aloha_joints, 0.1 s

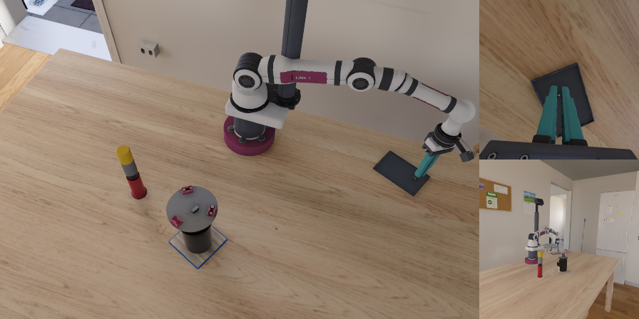R joints -95 73 36 -37 92 -151, -9 546 46, 18 -9 -98, 64 -74 18, 6. Camera 844 283 1118, -54 -20 -82, -34 94 -1
[-1.662, 1.278, 0.625, -0.651, 1.605, -2.629, 0.07]

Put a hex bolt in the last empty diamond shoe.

[-1.646, 1.179, 0.781, -0.767, 1.693, -2.571, 0.00]
